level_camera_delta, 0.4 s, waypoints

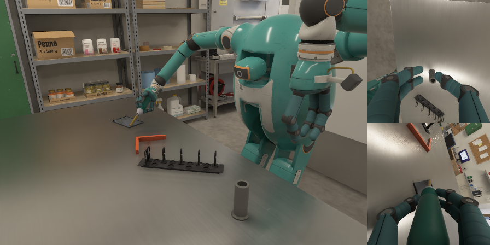R -230 436 1356, -35 43 -83, -54 -82 -20, 26, tips 0 -23 145, 12 21 146, -12 21 146. L 236 218 494, 0 100 0, -85 0 -52, 22, tips 0 20 145, 12 -19 147, -12 -18 146. Base. Camera 1259, -1 36 93, 100 2 0

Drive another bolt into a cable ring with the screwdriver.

R497501501509488524485t500528487i500478490m500480493 L500500500500500500501t500499500i500500500m500500500 B500500500
